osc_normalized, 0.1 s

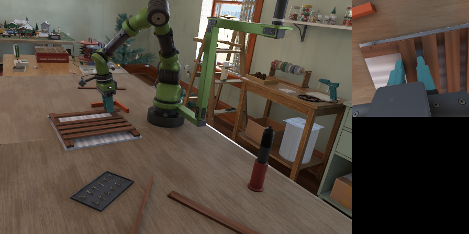R 240 -74 52, -18 -1 -98, -6 100 0, 25. Camera 584 1042 476, -49 -80 -36, -87 48 11

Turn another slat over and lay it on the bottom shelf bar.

[0.000, -0.001, -0.008, 0.000, 0.000, 0.000, 1.00]
